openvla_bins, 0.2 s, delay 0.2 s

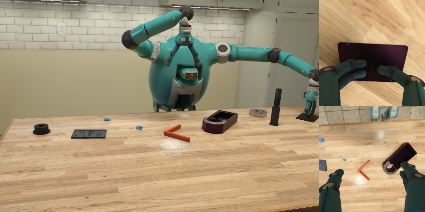R 116 -207 1518, -4 96 28, 97 -4 26, 126, tips 0 -75 146, 12 74 147, -12 74 147. L 850 55 1782, -4 96 28, -63 20 -75, 22, tips 0 20 130, 12 -19 131, -12 -19 131. Base. Camera 527, 4 -96 -28

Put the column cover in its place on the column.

128 128 128 128 128 128 255 128 128 128 128 128 128 128 128 128 128 129 128 128 128 128 45 128 128 128 128 128 128 128 128 128 128 128 128
